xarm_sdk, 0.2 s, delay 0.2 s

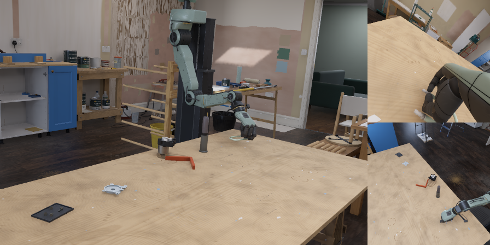R 188 626 39, 0 1 -100, 36 93 0, 0, tips 22 44 128, 25 68 130, 8 54 76, -14 52 67. Base. Camera 2166 1680 615, -77 -59 -22, -62 78 7
arm.set_servo_cartesian([188.3, 625.7, 39.4, 179.7, -0.1, 159.1])
arm.set_gripper_position(0)
arm.move_thumb(22.4, 43.8, 127.9)
arm.move_index(24.8, 67.6, 130.3)
arm.move_middle(8.1, 53.7, 75.7)
arm.move_ring(-13.6, 51.6, 67.0)
base.move(0.0, 0.0, 0.0)

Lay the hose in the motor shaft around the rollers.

arm.set_servo_cartesian([226.5, 632.6, 79.8, 176.1, -1.9, 156.4])
arm.move_thumb(23.1, 48.4, 125.9)
arm.move_index(25.5, 63.5, 128.1)
arm.move_middle(8.1, 53.7, 75.6)
arm.move_ring(-13.6, 51.6, 66.9)
base.move(-0.2, 0.0, 0.0)
